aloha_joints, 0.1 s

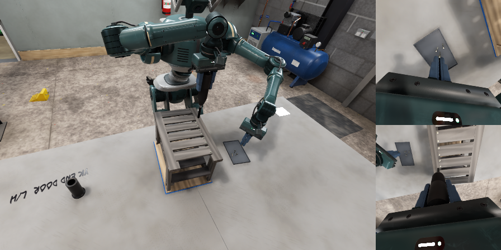R joints 112 31 -85 98 -68 103 -110, 421 -103 384, 0 0 -100, 0 -100 0, 37. L joints 80 32 -97 80 -87 67 -9, 527 119 89, 1 -23 -97, -82 -56 12, 2. Torso joints 396. Base. Camera 914 -435 735, -63 36 -69, 41 90 10
[1.399, 0.552, -1.689, 1.389, -1.521, 1.162, -0.150, 0.02, 1.960, 0.534, -1.486, 1.703, -1.193, 1.799, -1.913, 0.33, 0.396, 0.000, 0.000, 0.000]

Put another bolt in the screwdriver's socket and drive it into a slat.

[1.338, 0.756, -1.578, 1.603, -1.343, 1.016, -0.391, 0.00, 1.996, 0.438, -1.482, 1.663, -1.154, 1.793, -1.851, 0.00, 0.397, 0.000, 0.000, 0.000]
